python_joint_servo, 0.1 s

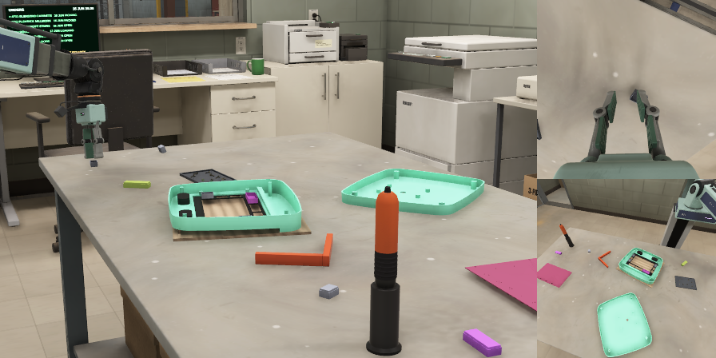R joints -39 76 51 50 -8 -82 17, 467 300 41, -1 -16 -99, -40 91 -14, 34. Torso joints 675. Base. Camera 70 -1856 473, 38 89 -23, 92 -40 -1
arm.servo_j([-0.683, 1.319, 0.051, 0.050, -0.135, -1.435, 0.297])
arm.gripper.move(0.034)
torso.move(0.675)
base.move(0.000, 0.000, 0.000)

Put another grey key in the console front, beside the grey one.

arm.servo_j([-0.677, 1.320, 0.049, 0.049, -0.106, -1.409, -0.023])
